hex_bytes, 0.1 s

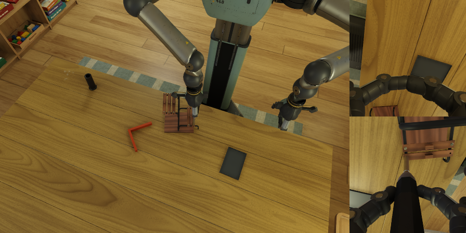R 96 939 628, 10 99 2, 2 -2 100, 21, tips 0 -21 144, 23 77 145, 0 17 145, -23 78 145. L 444 880 526, 0 100 1, -19 1 -98, 0, tips 0 6 128, 23 -90 139, 0 -5 130, -23 -80 144. Base. Camera 1143, 0 85 53, 100 0 0

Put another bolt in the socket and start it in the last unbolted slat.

7F083E7FF86F8197F5F26800800800800800800800800800800800800800800800800800800FFF800800800800800800800800800800800800800800800
